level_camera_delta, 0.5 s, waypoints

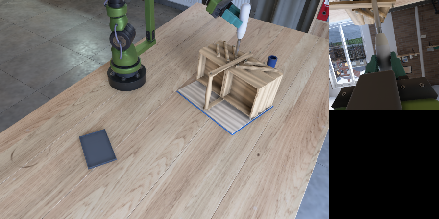R 272 456 931, 75 39 -53, 58 0 81, 33. Camera 1533, 0 69 72, 100 -1 0

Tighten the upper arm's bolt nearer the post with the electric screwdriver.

R500504499500500500467
